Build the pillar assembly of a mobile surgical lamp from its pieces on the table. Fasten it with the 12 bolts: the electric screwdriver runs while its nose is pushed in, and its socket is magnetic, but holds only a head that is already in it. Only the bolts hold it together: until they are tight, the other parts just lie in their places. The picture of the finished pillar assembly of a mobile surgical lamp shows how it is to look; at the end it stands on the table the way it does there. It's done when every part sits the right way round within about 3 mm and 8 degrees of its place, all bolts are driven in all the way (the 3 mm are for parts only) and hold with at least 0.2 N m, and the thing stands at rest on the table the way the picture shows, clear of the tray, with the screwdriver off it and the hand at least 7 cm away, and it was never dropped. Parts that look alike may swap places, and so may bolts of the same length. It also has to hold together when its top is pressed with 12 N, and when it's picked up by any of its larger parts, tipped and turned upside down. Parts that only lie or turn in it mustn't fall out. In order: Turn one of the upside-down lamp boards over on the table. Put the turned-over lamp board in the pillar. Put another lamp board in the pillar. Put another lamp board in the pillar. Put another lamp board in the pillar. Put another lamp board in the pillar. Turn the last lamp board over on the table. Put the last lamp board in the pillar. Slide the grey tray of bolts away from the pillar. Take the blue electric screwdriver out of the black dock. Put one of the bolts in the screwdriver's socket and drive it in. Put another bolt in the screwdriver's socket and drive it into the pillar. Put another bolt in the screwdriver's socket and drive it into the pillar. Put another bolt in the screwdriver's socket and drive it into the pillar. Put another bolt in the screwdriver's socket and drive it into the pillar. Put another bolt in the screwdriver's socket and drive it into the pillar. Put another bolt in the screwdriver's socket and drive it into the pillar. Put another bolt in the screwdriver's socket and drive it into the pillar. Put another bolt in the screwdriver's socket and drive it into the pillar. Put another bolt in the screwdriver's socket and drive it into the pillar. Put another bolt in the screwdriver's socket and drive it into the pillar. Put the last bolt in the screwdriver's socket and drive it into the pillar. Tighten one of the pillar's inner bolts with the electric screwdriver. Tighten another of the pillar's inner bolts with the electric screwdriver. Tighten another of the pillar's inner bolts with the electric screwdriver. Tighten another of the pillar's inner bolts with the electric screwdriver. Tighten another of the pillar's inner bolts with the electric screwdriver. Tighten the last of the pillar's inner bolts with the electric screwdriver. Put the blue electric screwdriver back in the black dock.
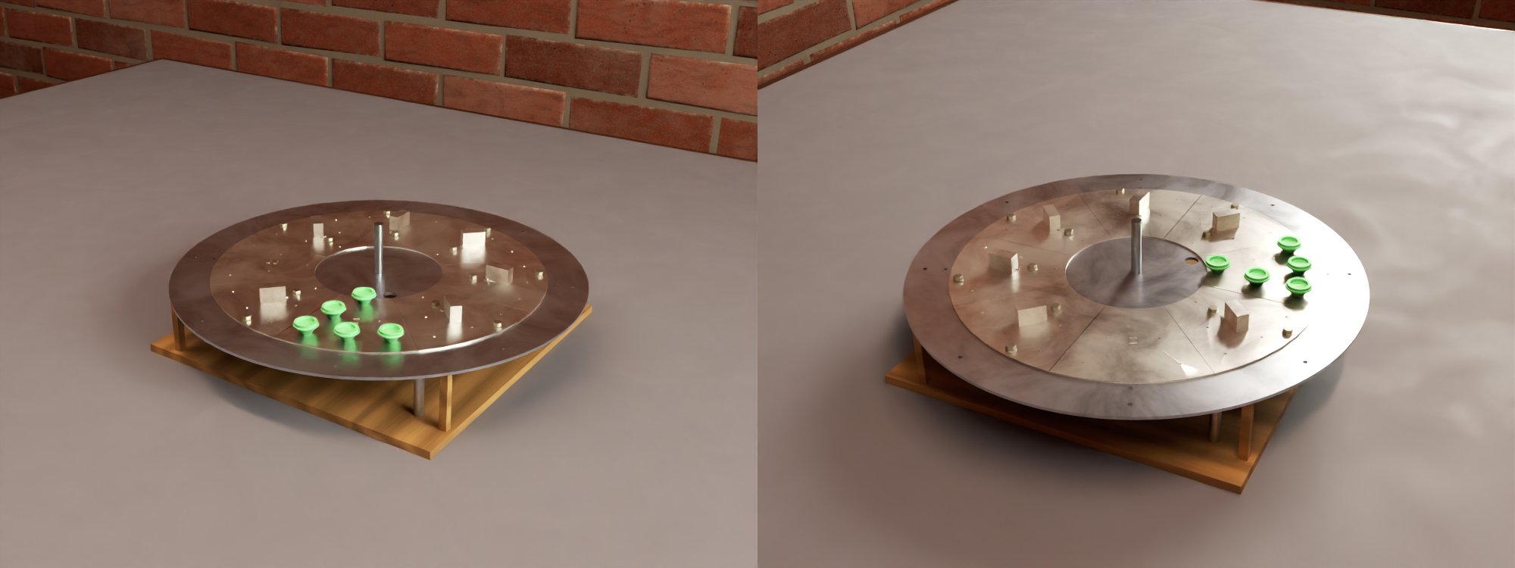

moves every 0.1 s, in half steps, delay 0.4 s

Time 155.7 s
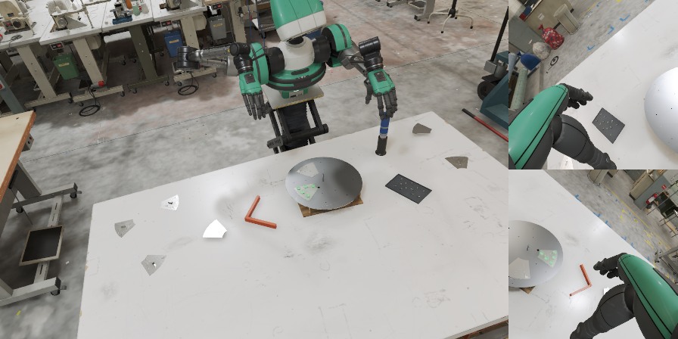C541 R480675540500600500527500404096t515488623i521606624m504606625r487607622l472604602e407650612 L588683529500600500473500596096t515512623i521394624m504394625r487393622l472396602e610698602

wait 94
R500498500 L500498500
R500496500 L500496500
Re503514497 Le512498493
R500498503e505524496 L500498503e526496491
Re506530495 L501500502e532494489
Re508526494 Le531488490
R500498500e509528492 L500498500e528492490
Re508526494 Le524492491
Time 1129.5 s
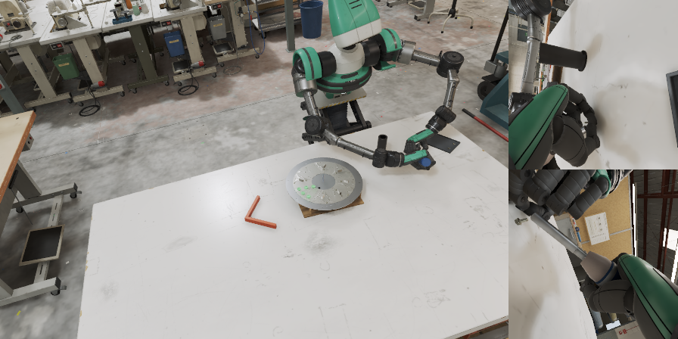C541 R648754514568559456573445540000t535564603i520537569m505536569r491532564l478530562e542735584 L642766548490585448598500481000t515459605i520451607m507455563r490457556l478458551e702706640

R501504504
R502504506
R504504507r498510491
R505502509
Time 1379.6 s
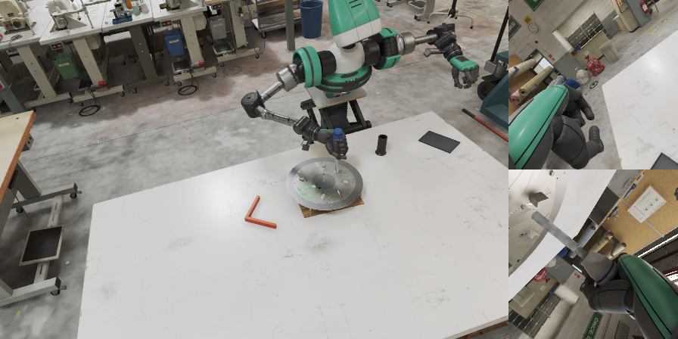C541 R556718506519508402597513519000t535564603i520538569m505536568r491532564l478530562e469715612 L687698571511591459476542587002t517466606i518440608m507457574r490460566l479461559e710689687

R500504500
R500506500
R500508500
R502512499m501507489
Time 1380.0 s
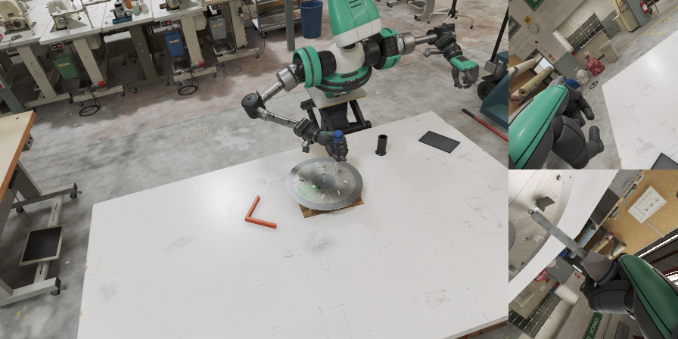C541 R556721506519507402597513519000t535564602i520537569m505536568r491532564l478530562e470716612 L687698571511591459476542587002t517466606i518440608m507457574r490460566l479461559e710689687

R502514499
R502512499
R503510500
R503508503
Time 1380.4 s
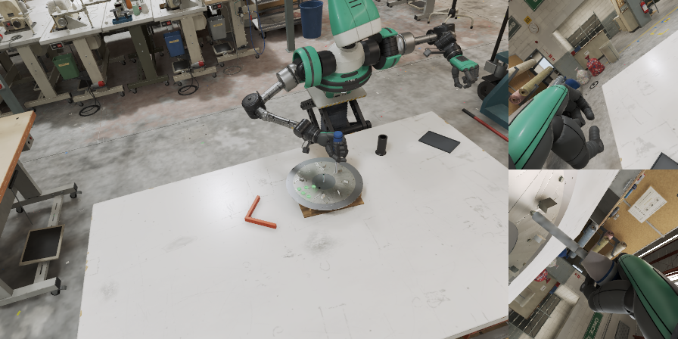C541 R556721506519508402597513519000t535564602i520537569m505536568r491532564l478530562e470717612 L687698571511591459476542587002t517466606i518440608m507457574r490460566l479461559e710689687

hold
R500508503m500507489
R499506498
hold
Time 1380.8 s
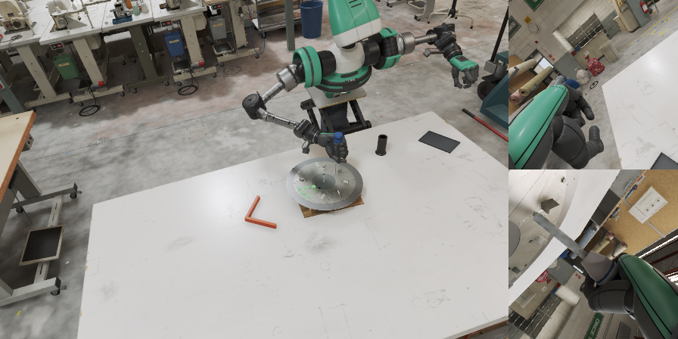C541 R556722506519508402597513520000t535564602i520537568m506536568r491532564l478530562e471717612 L687698571511591459476542587002t517466606i518440608m507457574r490460566l479461559e710689687

R502504499i501507488
R501502502
R501498502
hold
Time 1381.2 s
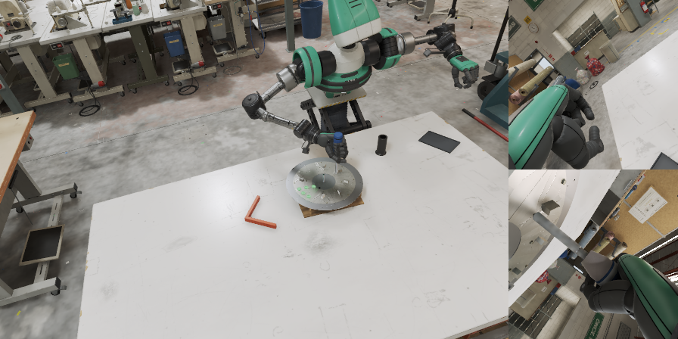C541 R556722506519509402597513520000t535564602i520537568m506536568r491532564l478530562e470717612 L687698571511591459476542587002t517466606i518440608m507457574r490460566l479461559e710689687

R501500502m499507489
hold
hold
Rr498510492
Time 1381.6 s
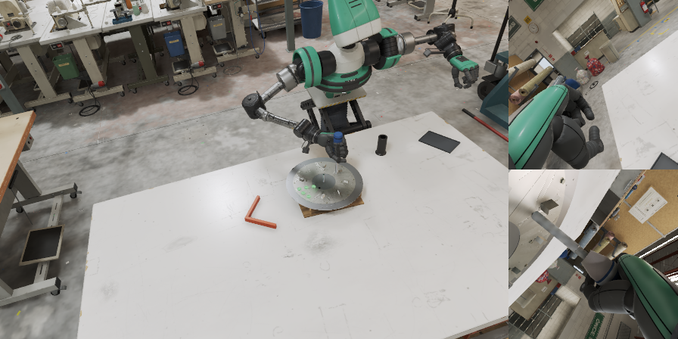C541 R556722506519509402597513520000t535564602i520537569m506536568r491532564l478530562e470717612 L687698571511591459476542587002t517466606i518440608m507457574r490460566l479461559e710689687

hold
hold
R500502500
R500506500
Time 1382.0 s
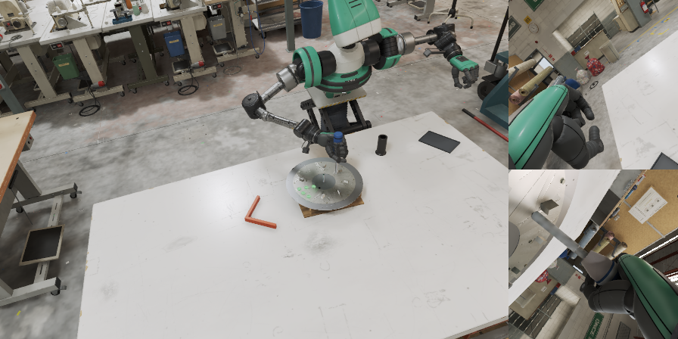C541 R556722506519508402597513520000t535564602i520537569m505536568r491532564l478530562e470717612 L687698571511591459476542587002t517466606i518440608m507457574r490460566l479461559e710689687

R500510500m500507489
R500512500
R500512500
R502512499r499510491
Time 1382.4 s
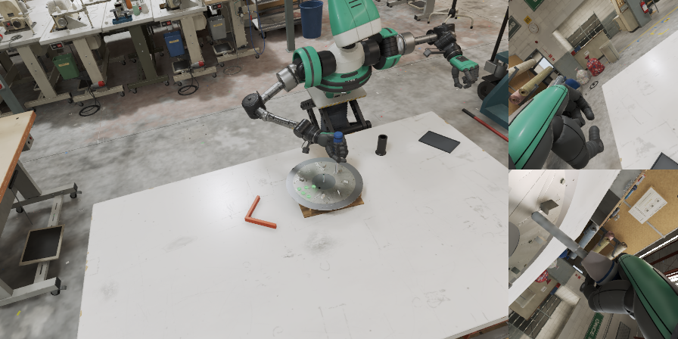C541 R556722506519508402597513520000t535564602i520537569m505536568r490532564l478530562e470717612 L687698571511591459476542587002t517466606i518440608m507457574r490460566l479461559e710689687

hold
R500510500m501507490
R500510500
Rl500509486
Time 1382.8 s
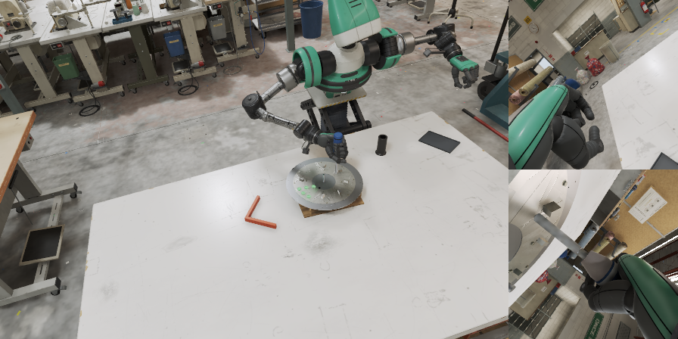C541 R556723506519508402597513520000t535564602i520537569m505536568r490532564l478530562e470717612 L687698571511591459476542587002t517466606i518440608m507457574r490460566l479461559e710689687

hold
R500510500r499510492
Rm500507489
hold
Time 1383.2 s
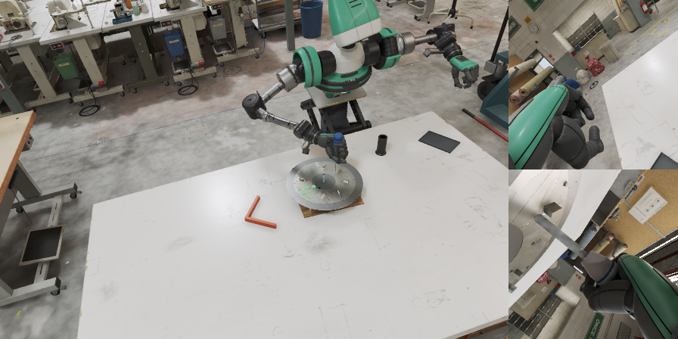C541 R556723506519509402597513520000t535564602i520537569m506536569r491532564l478530562e470717612 L687698571511591459476542587002t517466606i518440608m507457574r490460566l479461559e710689687

hold
R500510500
hold
hold
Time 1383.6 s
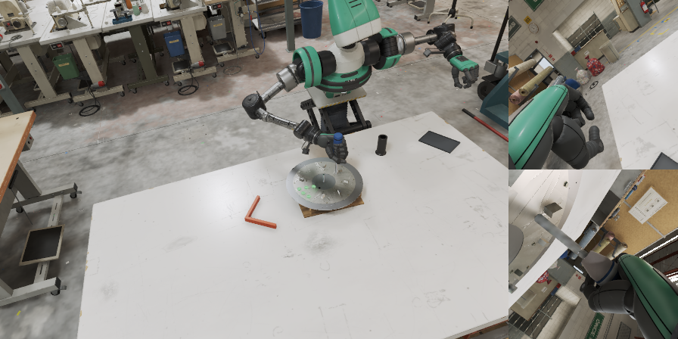C541 R556723506519509402597513520000t535564602i520537569m506536568r491532564l478530562e470717612 L687698571511591459476542587002t517466606i518440608m507457574r490460566l479461559e710689687

Rt499502499
hold
hold
hold
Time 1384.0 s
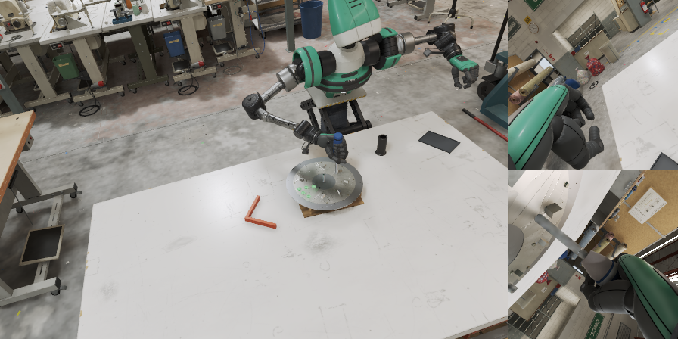C541 R556723506519509402597513520000t535564602i520538569m506536568r491532564l478530562e470717612 L687698571511591459476542587002t517466606i518440608m507457574r490460566l479461559e710689687

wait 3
Rr500510491
hold
R504508502498500504500i501506487m499507489
R517502504497500515500r499510491
R528498508493500526500
R533500509493500532500m500507489
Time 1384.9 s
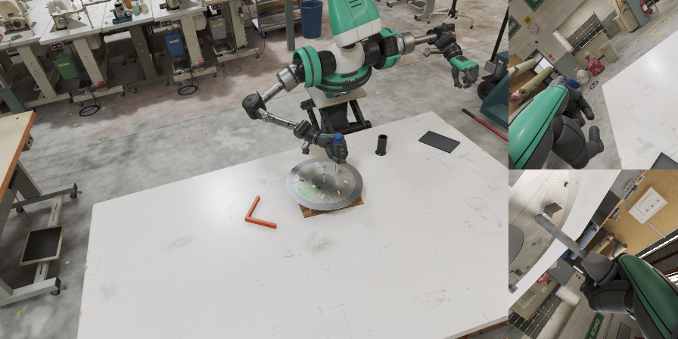C541 R556723506519509402597513520000t535564602i520538569m506536568r491532564l478530562e470717612 L687698571511591459476542587002t517466606i518440608m507457574r490460566l479461559e710689687

R530504509494502531500
R521506506497502521500
R511504504498500510500
R503500503499500506500
